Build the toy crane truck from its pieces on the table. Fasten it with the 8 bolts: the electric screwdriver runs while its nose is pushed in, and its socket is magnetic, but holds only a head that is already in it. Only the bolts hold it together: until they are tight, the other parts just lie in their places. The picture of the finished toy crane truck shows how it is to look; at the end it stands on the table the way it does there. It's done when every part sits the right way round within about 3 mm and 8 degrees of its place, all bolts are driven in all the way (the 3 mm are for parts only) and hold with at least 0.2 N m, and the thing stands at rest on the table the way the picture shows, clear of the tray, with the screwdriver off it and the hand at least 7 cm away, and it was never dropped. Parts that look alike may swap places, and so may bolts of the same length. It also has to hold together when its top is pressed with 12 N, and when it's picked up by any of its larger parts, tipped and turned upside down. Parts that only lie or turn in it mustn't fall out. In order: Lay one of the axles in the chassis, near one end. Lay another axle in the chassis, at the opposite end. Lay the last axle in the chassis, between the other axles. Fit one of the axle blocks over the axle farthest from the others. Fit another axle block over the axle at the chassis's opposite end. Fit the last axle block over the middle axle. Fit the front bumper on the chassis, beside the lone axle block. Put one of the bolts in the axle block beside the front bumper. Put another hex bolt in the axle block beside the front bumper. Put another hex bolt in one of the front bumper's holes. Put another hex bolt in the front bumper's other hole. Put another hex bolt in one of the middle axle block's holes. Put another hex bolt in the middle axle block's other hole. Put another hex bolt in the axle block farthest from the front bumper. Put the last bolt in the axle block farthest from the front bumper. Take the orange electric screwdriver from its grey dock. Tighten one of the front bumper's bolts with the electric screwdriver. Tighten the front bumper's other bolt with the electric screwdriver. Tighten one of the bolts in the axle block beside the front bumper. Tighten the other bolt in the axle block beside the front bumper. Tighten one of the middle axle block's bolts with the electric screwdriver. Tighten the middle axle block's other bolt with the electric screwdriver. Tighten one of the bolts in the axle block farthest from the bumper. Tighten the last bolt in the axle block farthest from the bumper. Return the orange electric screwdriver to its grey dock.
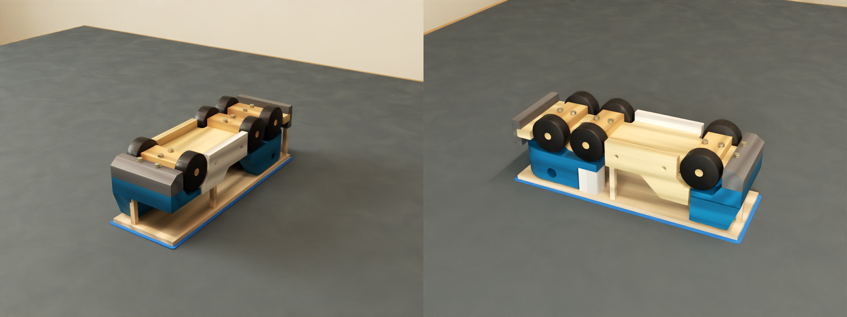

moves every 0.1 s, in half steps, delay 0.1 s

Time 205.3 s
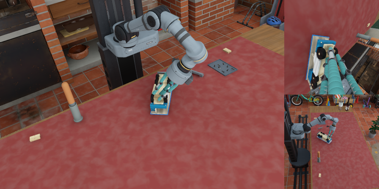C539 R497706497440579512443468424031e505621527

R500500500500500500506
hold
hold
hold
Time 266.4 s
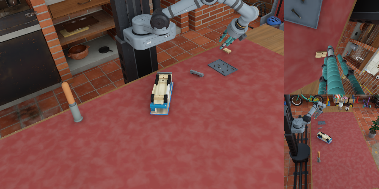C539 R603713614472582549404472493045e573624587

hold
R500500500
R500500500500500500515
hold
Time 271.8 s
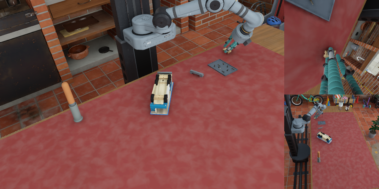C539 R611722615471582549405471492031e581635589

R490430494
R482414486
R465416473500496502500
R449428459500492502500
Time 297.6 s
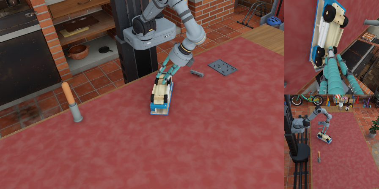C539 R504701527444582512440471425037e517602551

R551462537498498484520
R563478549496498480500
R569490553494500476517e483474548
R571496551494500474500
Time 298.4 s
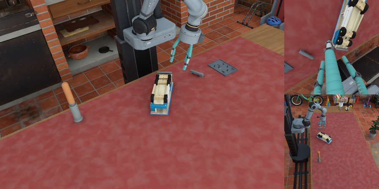C539 R531694547473596502435483426085e512589571

R577516555493498472517
R581528557494498474500
R577544553496498478507
R563564545498500486500
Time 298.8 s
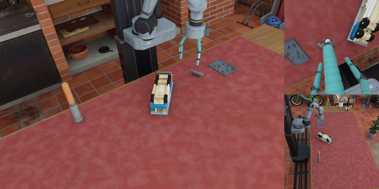C539 R548699559492600497434492426107e512587579

R549570533500500492500
R534562523
R520542514
R508520506
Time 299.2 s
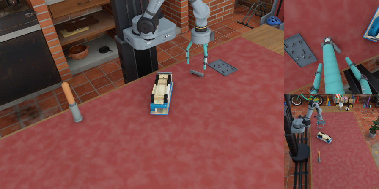C539 R558713566496600496433494426109e525592580

hold
hold
hold
hold
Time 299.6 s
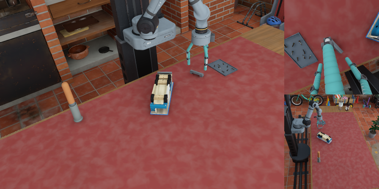C539 R559714567497600496434495425109e527593579

hold
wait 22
R498508500
R496524502
R496530502
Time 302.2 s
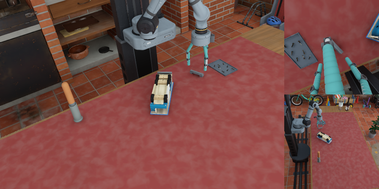C539 R558715567497600496434495425109e527593579

R498524500498498500500
R500522498
R500524500500500500500
R502522500
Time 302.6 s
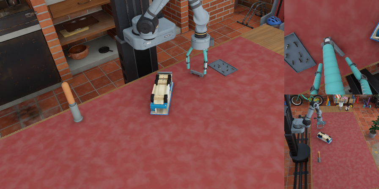C539 R558721567497600495434494425109e531596578

R502516500
R500510500
R500506500
hold
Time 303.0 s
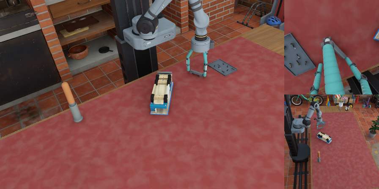C539 R558725567497600496434494425109e534598577

hold
R500500500500500500478
hold
hold
hold
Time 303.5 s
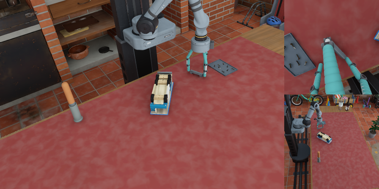C539 R558725567497600496434495425103e534599577

hold
hold
hold
hold
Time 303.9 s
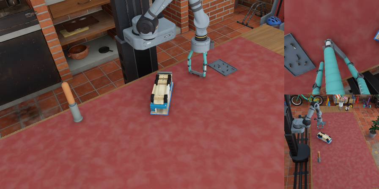C539 R558725567497600496434495425094e534599577

hold
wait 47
R500498500504500498500
R498492500512500490500
R496488500520500482500
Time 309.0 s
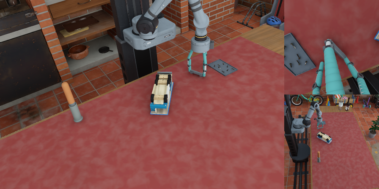C539 R558725567498600498434497425094e534599577

R496486496526500478500
R498486496530500475500
R500488496532500473500
R498488496529500471500
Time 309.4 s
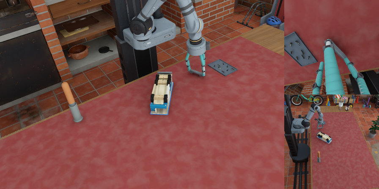C539 R557722566514598516435521427094e522598569

R498488496529500471500
R498488496530500473500
R496490494530500473500
R496492492530502473500
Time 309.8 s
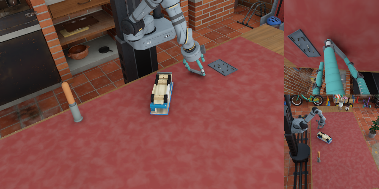C539 R557719565532588536442548434094e510604560

R496492492530502473500
R496494492530500473500
R494496492530500473500
R494496494528502475500
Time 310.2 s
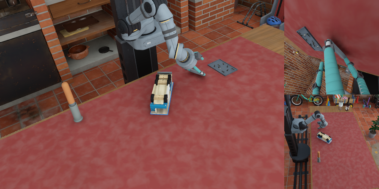C539 R556718564547570554454572447094e503613548

R494498494526502478500
R496498494522500482500
R498500498514500490500
R498504502504500496500
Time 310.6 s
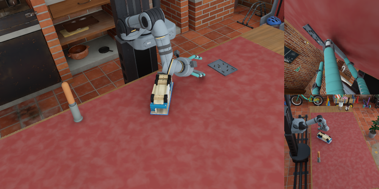C539 R555717562557551564466586462094e499626538

R500506502
R500504500
hold
hold
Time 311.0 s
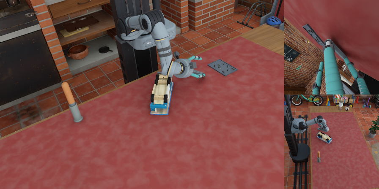C539 R555718563558550565467586462094e499628537

hold
hold
R500500500500500500514
hold
hold
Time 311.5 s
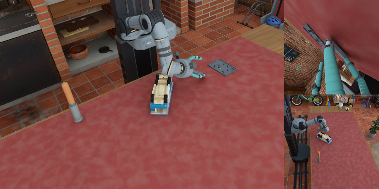C539 R555718563557550565467586462100e499628537

hold
hold
hold
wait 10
R498486500
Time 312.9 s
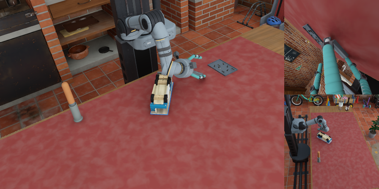C539 R555718563558550565467586462108e499628537

R498464500e486474516
R496458500488496502500
R496464496472488503500
R496480494462482503500
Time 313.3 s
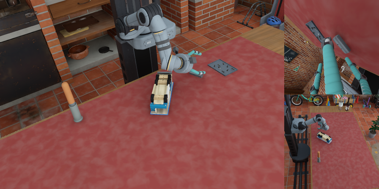C539 R554711562556555562467583455108e497622540

R494496492456478503500
R492506494456474505500
R492508494456472507500
R494510492458472509500
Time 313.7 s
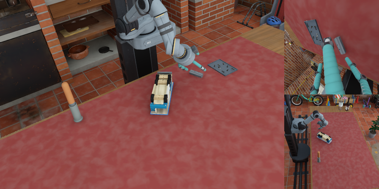C539 R552711561544575549476563426108e497609551

R492508490458472511500
R492508490460470513500
R494508492462468513500
R494508490462466515500
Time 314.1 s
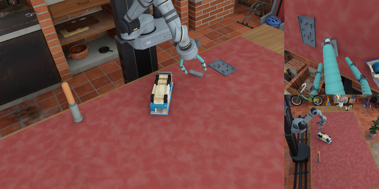C539 R551712559528591532491535407108e500602560

R492508490464466517500
R492506490466466521500
R490506490468466523500
R492506490470468523500
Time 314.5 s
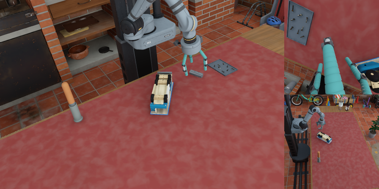C539 R549714557511599511514510401108e507597568

R492504492474470520500
R494504494482478516500
hold
hold
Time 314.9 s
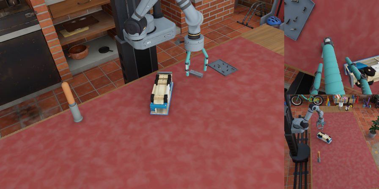C539 R548715555498600496532497405108e514596573

R498500500
hold
hold
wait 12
R500510500498500500500
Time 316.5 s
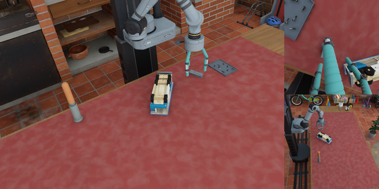C539 R548715555497600496532497405108e514596573

R500526500
R500530500500500502500
R500522498
R502520498
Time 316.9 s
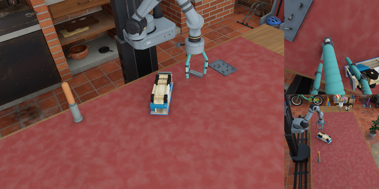C539 R548720555496600496532497405108e517599572

R500524500
R500522500
R500516500
R500508500
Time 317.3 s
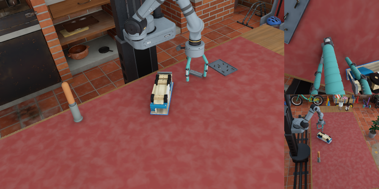C539 R548724555496600496532497405108e520602571

hold
R500502500
R500502500500500500478
hold
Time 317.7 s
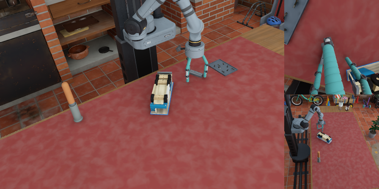C539 R548725555496600496532497405108e521602571

hold
hold
hold
hold
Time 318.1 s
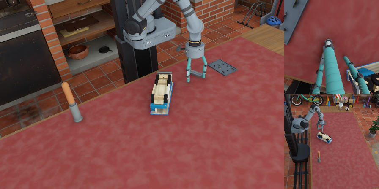C539 R548725555496600496532497405094e521602571

hold
hold
hold
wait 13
R500492500
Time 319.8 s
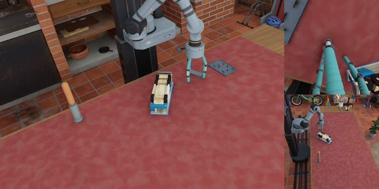C539 R548725555496600496532497405093e521602571

R500472496500498500500
R500454484
R495448454500494500500e464482491
R493450428500490500500
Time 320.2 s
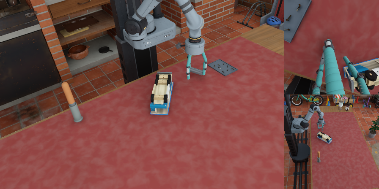C539 R548718552497600496533497406093e517599571

R492452414500488500500
R494452410498488500500
R492452408498488502500
R490454406498488502500
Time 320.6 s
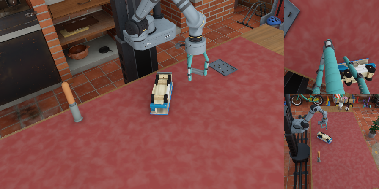C539 R546707534497600496542497409093e511597565

R484458404500488500500
R476462406498486500500
R466466411498486500500
R456472415498486500500
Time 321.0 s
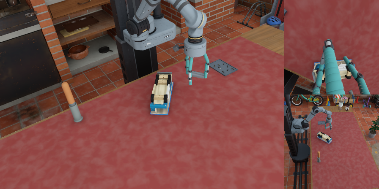C539 R542698513498600496551498414093e508599557

R444478417498486500500
R435482423498484500500
R425488431498484500500
R417494442498486500500
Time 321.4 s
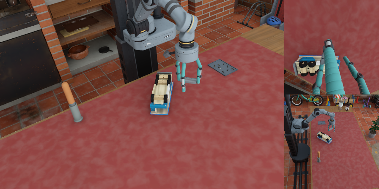C539 R529693496498600495561497421093e503602549

R413502450498486500500
R413508456498486502500
R409512462500488502500
R411512464500488500500
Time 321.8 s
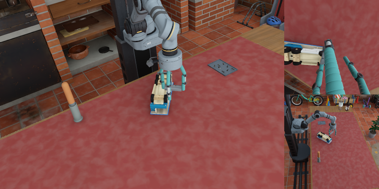C539 R510694485498600495569497428093e493604543

R419520467498488500500
R435528471498492500500
R464540481500496500500
R486546490
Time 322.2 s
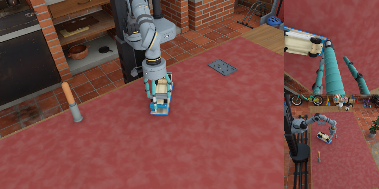C539 R494699479499600495574497433093e483607538

R496546496498498502500
R498536502
R500520502
hold
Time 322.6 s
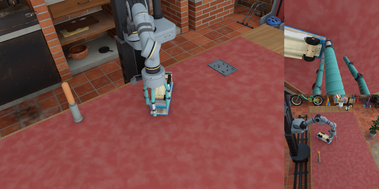C539 R493708478499600494575497434094e482611535

hold
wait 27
R498504504500502500500
R498506508
R500506508
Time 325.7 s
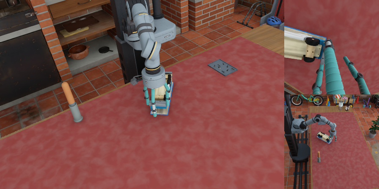C539 R493709478499600494574497433093e482611535

R500504506502500502500
R502502506
R502502506
R502500508
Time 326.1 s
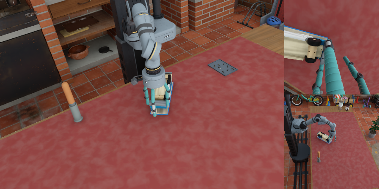C539 R493710480498600495574498433093e483611536

R502500508
R502500510
R502500510e492498506
R500500506
